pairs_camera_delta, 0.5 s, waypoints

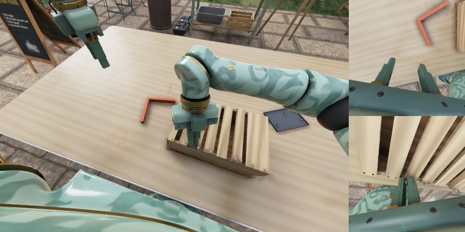R 56 76 382, 5 83 56, 98 -14 11, 6. L -215 -166 366, 0 55 83, 67 62 -41, 49. Base. Head 18 57. Camera 461, 0 -55 -84

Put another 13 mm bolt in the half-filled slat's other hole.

R: position x=+1 y=+1 z=+2 rotation rx=-0.1 ry=+0.0 rz=+0.0 grip=-3 | L: position x=+0 y=+0 z=+0 | base forward=+0 left=+0 turn_left=+0.0
